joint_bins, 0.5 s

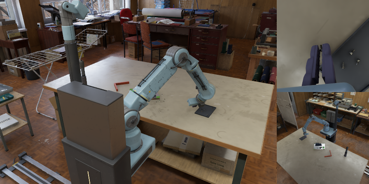R joints 24 46 -9 99 47 57 35, 592 -185 798, 37 46 -81, 77 -64 -1, 6. Torso joints 432. Base. Camera -696 -570 1543, 75 49 -44, 54 -84 -2

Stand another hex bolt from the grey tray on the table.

59 127 92 115 70 122 199 0 128 128 128 128
